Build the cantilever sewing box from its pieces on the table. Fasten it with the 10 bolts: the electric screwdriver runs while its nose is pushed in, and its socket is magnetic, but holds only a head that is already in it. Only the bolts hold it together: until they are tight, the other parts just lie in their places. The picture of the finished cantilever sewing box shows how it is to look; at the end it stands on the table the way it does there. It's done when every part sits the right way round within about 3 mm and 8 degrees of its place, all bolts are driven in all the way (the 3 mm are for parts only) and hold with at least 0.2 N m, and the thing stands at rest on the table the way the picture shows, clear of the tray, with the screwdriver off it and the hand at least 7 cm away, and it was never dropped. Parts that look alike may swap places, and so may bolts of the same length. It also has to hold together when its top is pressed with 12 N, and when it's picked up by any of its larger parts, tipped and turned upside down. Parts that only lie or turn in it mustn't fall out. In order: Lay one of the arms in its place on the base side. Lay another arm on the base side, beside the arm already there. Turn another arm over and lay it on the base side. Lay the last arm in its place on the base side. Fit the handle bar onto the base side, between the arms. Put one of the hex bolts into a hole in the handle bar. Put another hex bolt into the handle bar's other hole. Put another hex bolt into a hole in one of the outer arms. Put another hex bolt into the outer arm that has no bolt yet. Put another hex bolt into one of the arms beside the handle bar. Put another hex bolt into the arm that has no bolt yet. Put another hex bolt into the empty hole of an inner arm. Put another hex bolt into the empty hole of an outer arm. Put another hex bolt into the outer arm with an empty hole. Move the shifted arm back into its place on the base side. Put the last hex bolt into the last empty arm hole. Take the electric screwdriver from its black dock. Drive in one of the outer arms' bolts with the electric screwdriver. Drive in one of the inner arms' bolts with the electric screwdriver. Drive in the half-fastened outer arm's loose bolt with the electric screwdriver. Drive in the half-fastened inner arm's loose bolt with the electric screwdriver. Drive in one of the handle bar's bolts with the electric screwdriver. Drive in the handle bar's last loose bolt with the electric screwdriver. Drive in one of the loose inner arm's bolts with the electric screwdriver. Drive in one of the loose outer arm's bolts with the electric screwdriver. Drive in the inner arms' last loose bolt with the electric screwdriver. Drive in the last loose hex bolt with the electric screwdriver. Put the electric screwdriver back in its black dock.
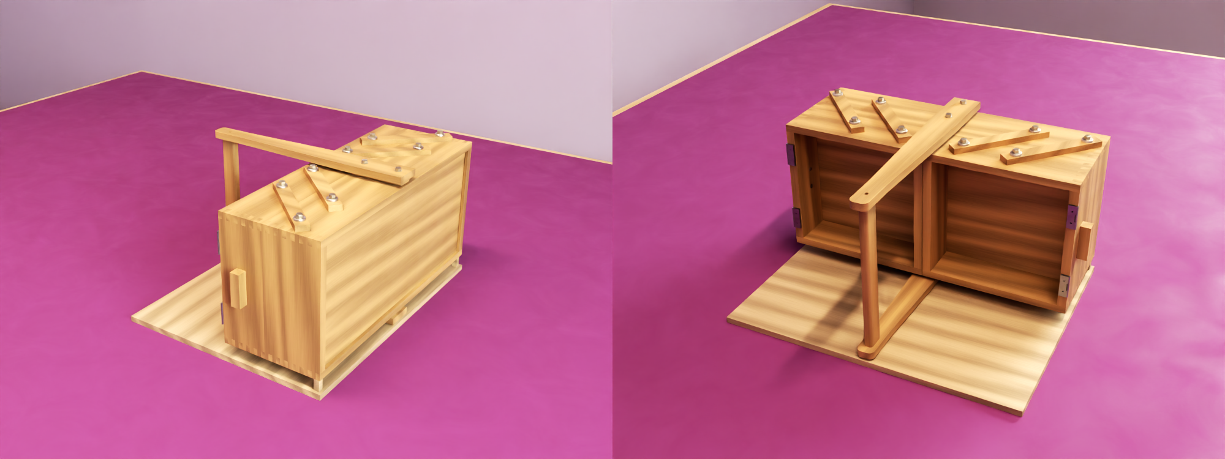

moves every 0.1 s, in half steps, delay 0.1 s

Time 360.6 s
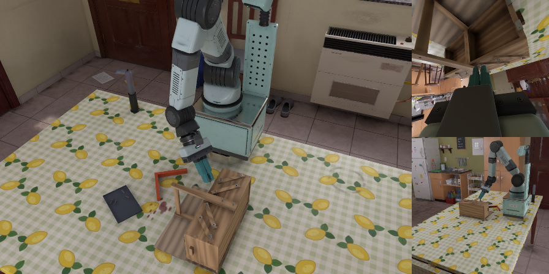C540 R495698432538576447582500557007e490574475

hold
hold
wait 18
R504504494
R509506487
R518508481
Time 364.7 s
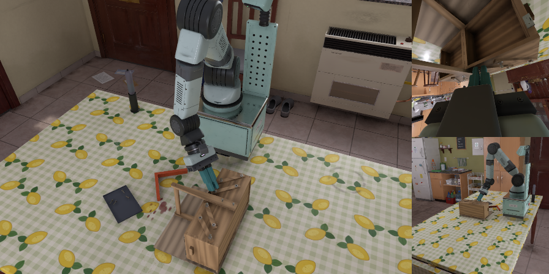C540 R499702428538576447582499557007e491578469

R500500500501500502507
R500500500500500500500
hold
hold
hold
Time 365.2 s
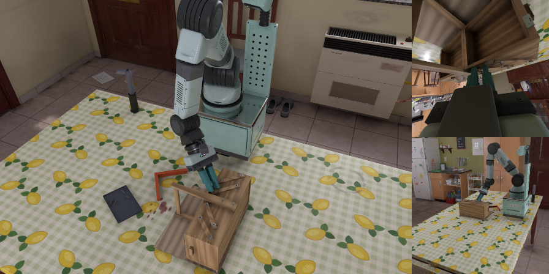C540 R499702428537576447582500558014e491578469

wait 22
R500498500
R500494500
R498490501498498501500
R494486501497496504500
R487484500496492506500
R479484499495486509500
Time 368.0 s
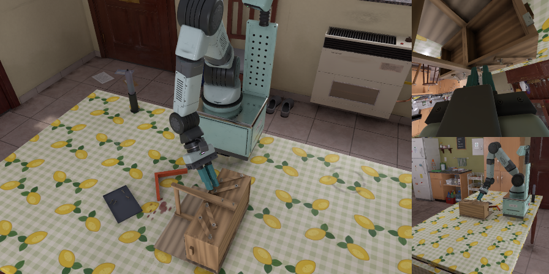C540 R498700428537576447581502559014e491577471

R471488498493482512500
R462492500490476516500
R459494502487474519500
R458496504488472521500
R458494504487472519500
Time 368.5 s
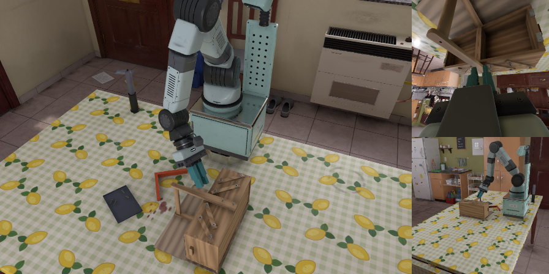C540 R489697428537577448566518573014e489575473

R459492506487472519500
R460490508487472519500
R460488508488472521500
R461488511489472518500
R462488513487472519500
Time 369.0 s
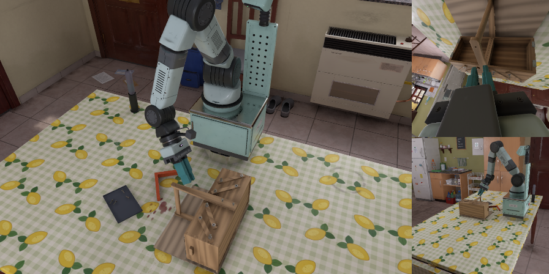C540 R479695430537577448540537584014e485575476

R465490514487472519500
R467490515488472521500
R468492517488470521500
R472494520489472518500
R473496522489472518500e491502504
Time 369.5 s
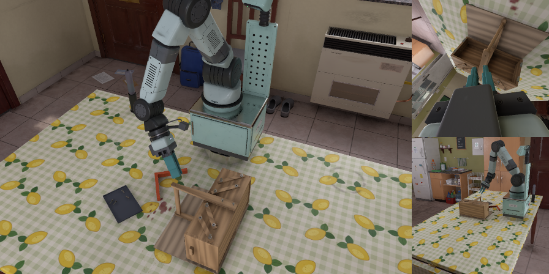C540 R469692434536578449509552585014e482574479

R473498522489472518500
R473498522489472518500
R473498522487472519500
R473500522487470519500
R472500520489470518500
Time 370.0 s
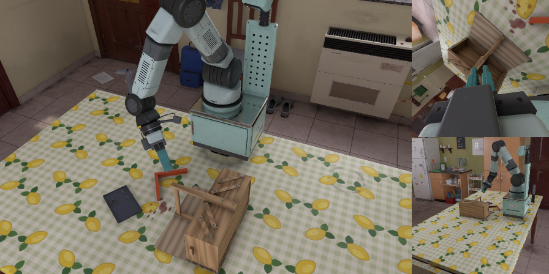C540 R462692440536578449478560577014e479574481

R471500518489470518500
R470500516487472519500
R467502515487472519500
R465502514489472518500
R463502515489472518500
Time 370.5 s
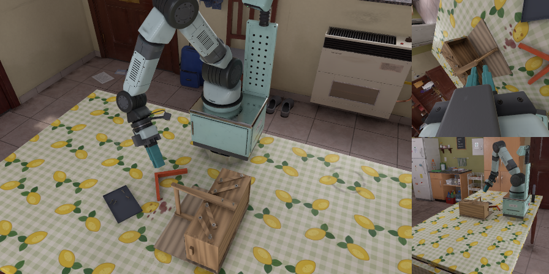C540 R454692444535579450449561560014e474575482

R467500513489472518500
R467500513490472520500
R465500514489470518500
R463502515489470518500
R464504512487470519500
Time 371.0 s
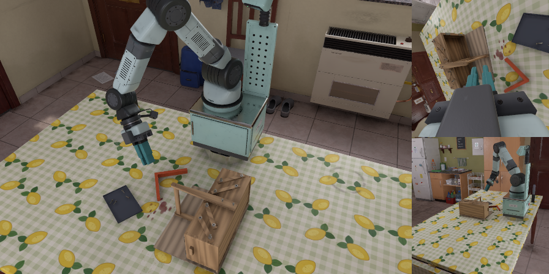C540 R444692448535580451425555537014e469577484

R466508512487472519500
R464512512489472518500e477516498
R464516512489470518500
R466524512489470518500
R466532512489472518500
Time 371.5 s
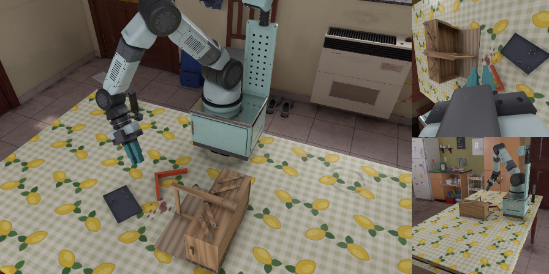C540 R435695451534580451410544509014e462580484

R464540512489472518500
R465546514489470518500
R466550516489470518500
R466556516489470518500
R465562514489472518500e454550497
